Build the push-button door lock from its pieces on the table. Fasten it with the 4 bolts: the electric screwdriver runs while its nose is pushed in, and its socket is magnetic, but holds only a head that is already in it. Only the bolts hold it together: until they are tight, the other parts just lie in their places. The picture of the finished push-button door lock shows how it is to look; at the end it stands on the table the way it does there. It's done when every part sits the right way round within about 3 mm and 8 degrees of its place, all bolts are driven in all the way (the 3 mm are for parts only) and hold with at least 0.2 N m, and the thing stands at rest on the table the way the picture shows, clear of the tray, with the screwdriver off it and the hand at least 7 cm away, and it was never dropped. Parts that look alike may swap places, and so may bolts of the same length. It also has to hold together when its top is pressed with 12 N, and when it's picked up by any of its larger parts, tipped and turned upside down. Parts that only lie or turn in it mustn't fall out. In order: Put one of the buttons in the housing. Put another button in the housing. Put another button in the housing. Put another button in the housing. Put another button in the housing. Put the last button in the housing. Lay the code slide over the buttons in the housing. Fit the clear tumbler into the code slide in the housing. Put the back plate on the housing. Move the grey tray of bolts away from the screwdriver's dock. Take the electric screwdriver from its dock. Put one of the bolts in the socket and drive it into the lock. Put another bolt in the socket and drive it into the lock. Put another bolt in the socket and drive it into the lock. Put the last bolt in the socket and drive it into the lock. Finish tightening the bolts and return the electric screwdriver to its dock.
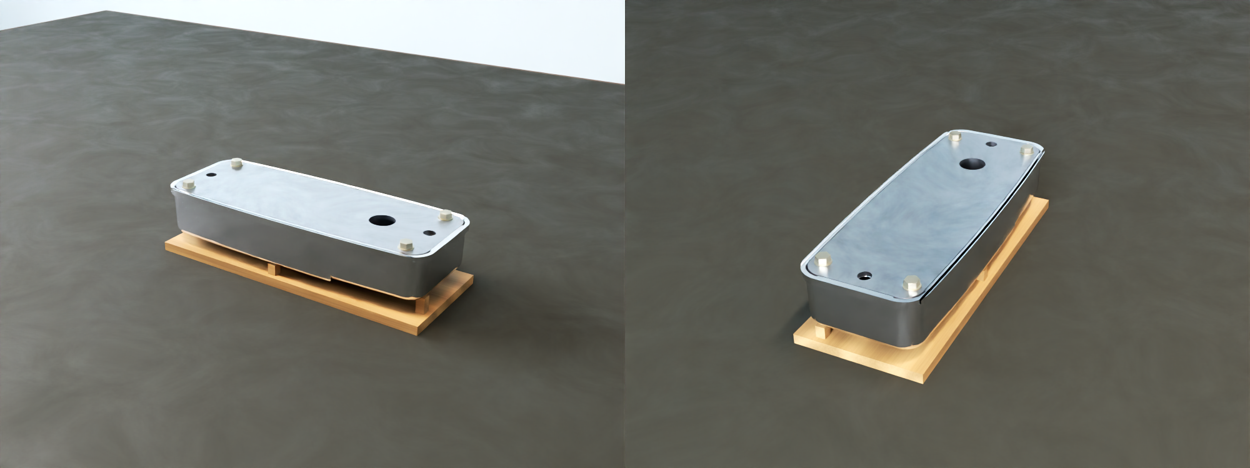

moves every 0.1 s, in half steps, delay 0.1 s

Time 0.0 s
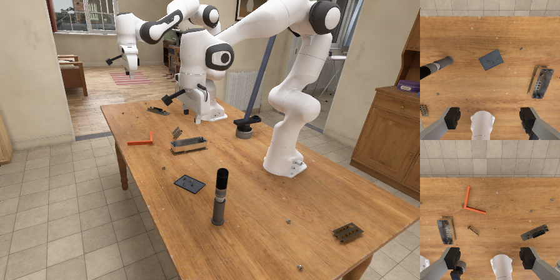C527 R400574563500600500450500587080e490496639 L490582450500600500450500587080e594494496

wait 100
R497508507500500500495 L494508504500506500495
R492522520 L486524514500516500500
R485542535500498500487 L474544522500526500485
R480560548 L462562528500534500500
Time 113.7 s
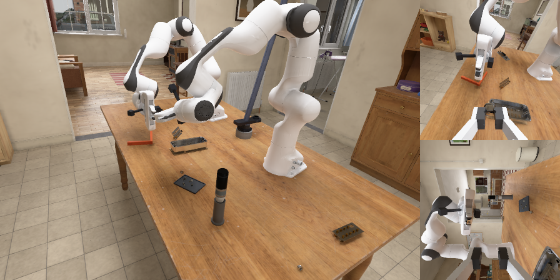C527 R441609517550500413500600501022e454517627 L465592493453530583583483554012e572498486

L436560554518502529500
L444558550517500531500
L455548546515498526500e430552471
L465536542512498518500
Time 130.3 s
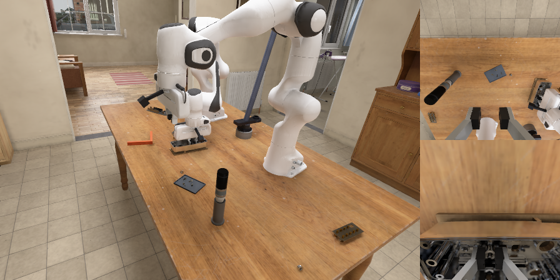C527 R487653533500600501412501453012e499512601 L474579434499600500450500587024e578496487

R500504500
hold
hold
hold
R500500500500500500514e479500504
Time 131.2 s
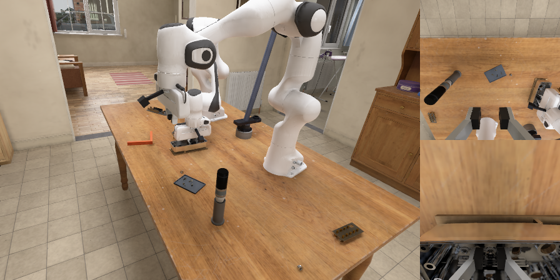C527 R488654533500600500412500453017e496512600 L474579434499600500450500587024e578496487

R500490500
R500482500
R500470500
R501462498
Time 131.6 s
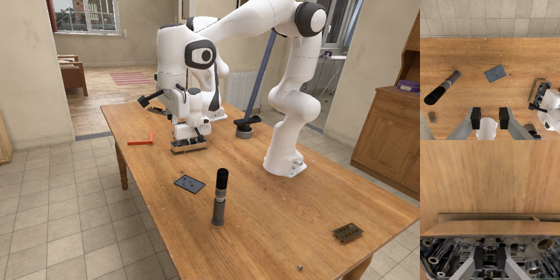C527 R487652533501600500412500453017e497511602 L474579434499600500450500587024e578496487

R499458497
R500462500
R499466502
R500474500
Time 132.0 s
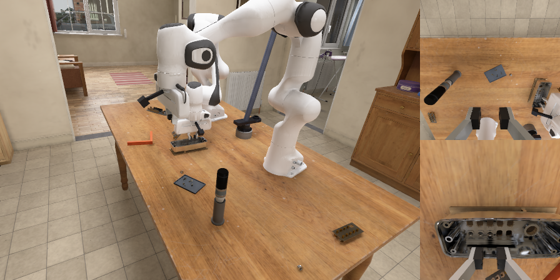C527 R487643533501600500412500453017e498507608 L474579434499600500450500587024e578496487

R500486500
hold
hold
hold
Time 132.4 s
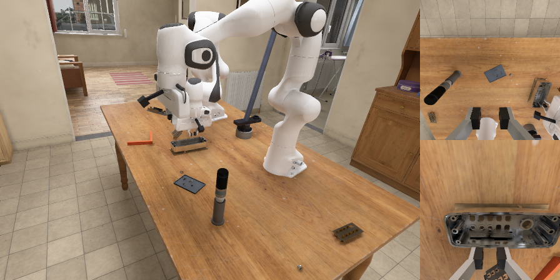C527 R487640533501600500412500453017e498505611 L474579434499600500450500587024e578496487

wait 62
R497500503 L499504502
R484500517500506500500 L498522510
R466502534500512500500 L498544521500498500500
R452504552500518500500 L498564532
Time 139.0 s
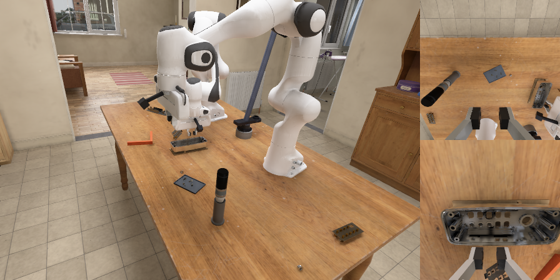C527 R486640534501600500411500455017e498504611 L474581435499600500450500587024e578496487

R443504563500522500504 L499576539500496500500
R435502568500524500500 L499588545500496500500
R430502570500526500500 L496594546500496500500
R429504572502526501500 L493594549500496500500
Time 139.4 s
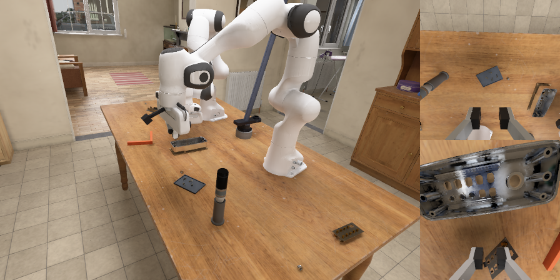C527 R474640547500600499405500469017e495502617 L474597443500600500448500585024e574497486

R427504571502524501500 L493594549499496502500
R424504568500524500500 L494594545499496502500
R419504564500524500500 L495596543
R419504564502522501500 L498596542500498500500
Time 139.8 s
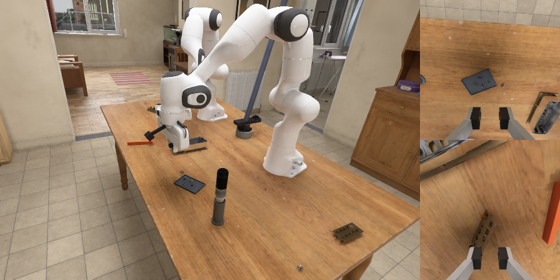C527 R456641563500600499401500489021e492500622 L472620454500600500445500583024e565500484

R419504564502520501500 L498596540500496500500
R421504565502520501500 L496592542499496502500
R424506568500520500500 L495584539499496502500
R428504574500520500500 L495566533
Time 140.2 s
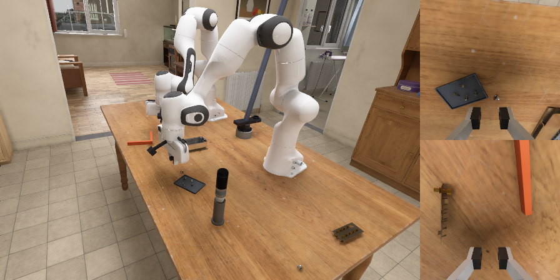C527 R439642577500600500400500504021e487500626 L471640463500600500442500582024e553507482

R433504578502518501500 L497548523
R435504579501518503500 L497524512
R438506580499518502504
R445504585500516500500
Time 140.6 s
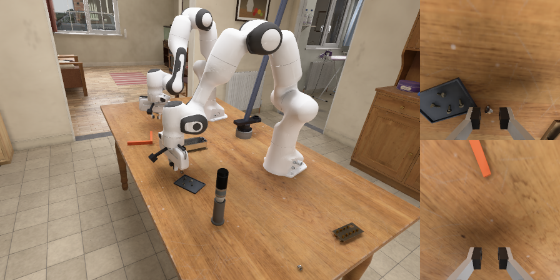C527 R425643594500600500402500518021e481501629 L471648467499600499442500581024e546512482

R451504590502516501500 L502500501
R454504594502516501500
R455504596502514501500e481504514
R455506596500514500500
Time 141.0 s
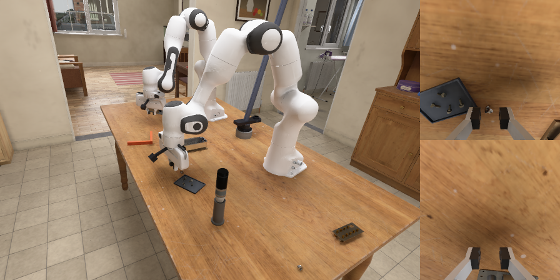C527 R415644611500600500404500528025e477501633 L471648467499600500442500581024e546512482

R456506594500514500500
R454508594502514501503
R455506592502512501500
R456504594502512501496
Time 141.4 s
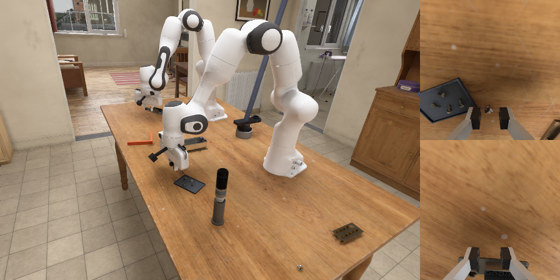C527 R404645634500600500408500538028e471503637 L471648467499600500442500581024e546512482

R456504594500510500500
R457508593500510500500
R457508593501510503500
R455506592501508503500
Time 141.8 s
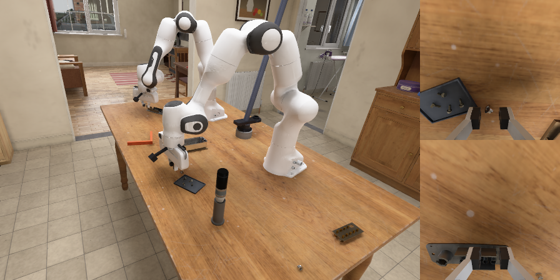C527 R395647654501600500411501545024e464505642 L471648467499600500442500581024e546512482

R455502592500508500500
R458502591500506500500e468520519
R458502591501506503500
R457504586501506503500
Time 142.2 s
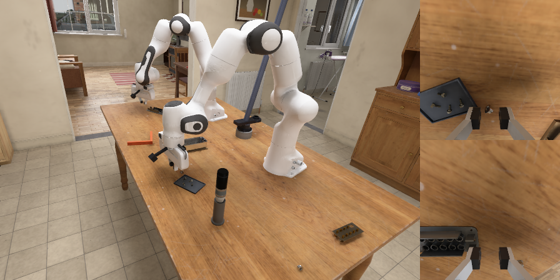C527 R386647673500600500413501549024e457510647 L471648467499600500442500581024e546512482

R460504581502506501500
R467502564
R474500548500502500500
R486500524
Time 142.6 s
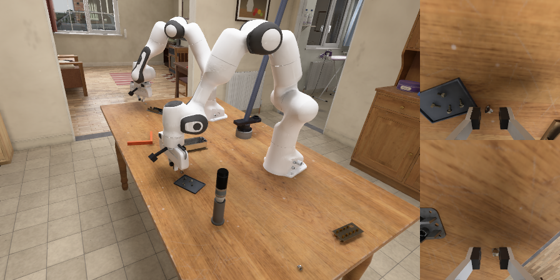C527 R378648689500600500415500552024e451515652 L471648467499600500442500581024e546512482

hold
hold
hold
hold
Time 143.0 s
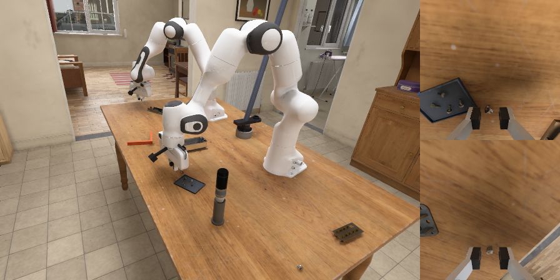C527 R377648691500600500415500552024e450516653 L471648467499600500442500581024e546512482

R500500500
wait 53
L500500500503498499500
L504494502510488498500
L510484502517476496500
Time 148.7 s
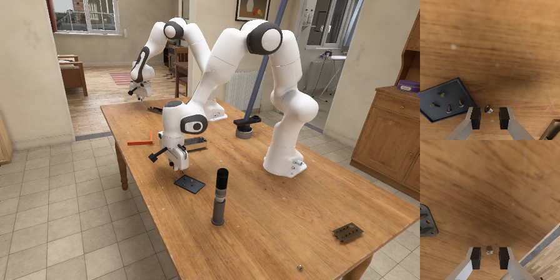C527 R377648691500600500415500552024e450516653 L471648467500600501441499581024e546512482

L514476504525466491500
L518476503534456486500
L520488504540450482500
L521504507542446478500
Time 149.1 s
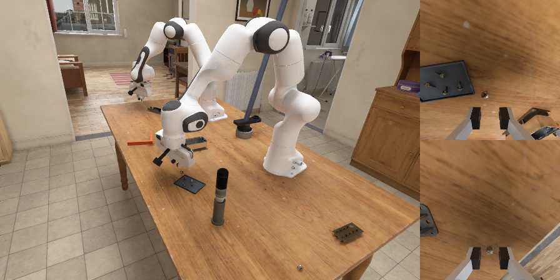C527 R377648691500600500415500552024e450516653 L474644468503598518424491564024e550510478

L518522508541448474500
L517534507538454472500
L515538506532464474500
L511532505524472480500
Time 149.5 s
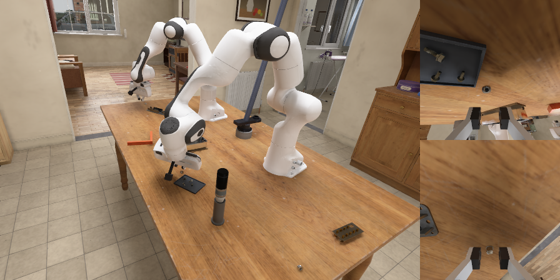C527 R377648691500600500415500552024e450516653 L478649469508586550403495525024e548514471

L506520502514484488500
hold
L500500500
L501500498500500500500
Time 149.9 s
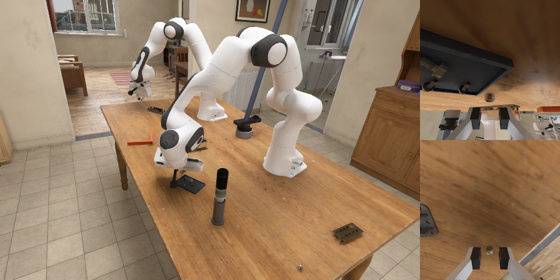C527 R377648691500600500415500552024e450516653 L479652470509581558401500515024e545518466

hold
hold
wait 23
L502504505
L504514512500504500500
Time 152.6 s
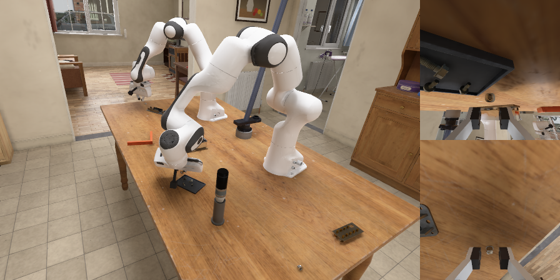C527 R377648691500600500415500552024e450516653 L479653470509581558401500515024e545518466

L505522519
L504522517500504500500
L502514510
hold
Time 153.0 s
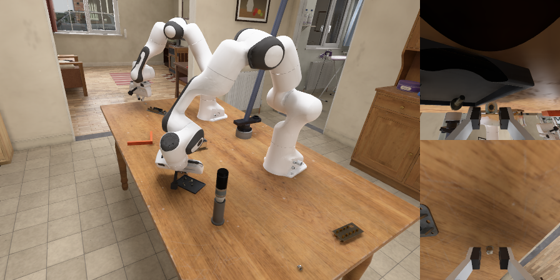C527 R377648691500600500415500552024e450516653 L480657473510581558402500518024e543520466

hold
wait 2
L500500500500500500497
L500500500500500500496
L500500500500500500509
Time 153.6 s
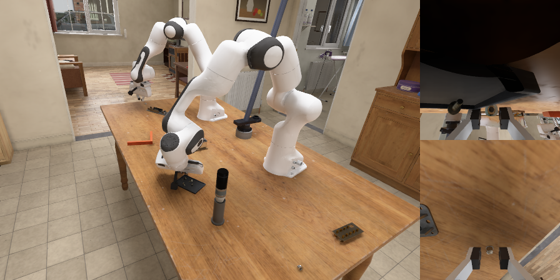C527 R377648691500600500415500552024e450516653 L480657473510581557402500518020e543520466

L500500500500500500497
hold
hold
L500500500500500500497
